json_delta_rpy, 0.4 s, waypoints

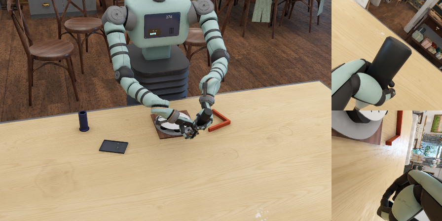R 636 -8 53, 71 19 -68, -26 96 0, 0, tips 15 33 91, 16 43 92, 5 36 59. L 703 -27 171, 34 -88 -34, -71 -48 52, 0, tips 13 -37 102, 20 -49 103, 5 -42 103. Base. Camera 1899 -515 1050, -81 24 -53, 28 96 2

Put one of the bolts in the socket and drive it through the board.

{"right": {"position": {"x": -13.4, "y": -1.6, "z": -15.5}, "thumb": {"thumb_x": 0.1, "thumb_y": 1.3, "thumb_z": -1.0}, "index": {"index_x": 0.0, "index_y": -2.0, "index_z": -1.2}, "middle": {"middle_x": 0.0, "middle_y": 0.1, "middle_z": 0.2}}, "left": {"position": {"x": 7.2, "y": 0.1, "z": 19.0}, "rotation": {"roll": 0.2, "pitch": 0.0, "yaw": 0.0}, "thumb": {"thumb_x": -0.2, "thumb_y": -8.2, "thumb_z": -3.3}, "index": {"index_x": 0.0, "index_y": 2.0, "index_z": 0.0}, "middle": {"middle_x": -0.6, "middle_y": 4.1, "middle_z": -1.7}}}
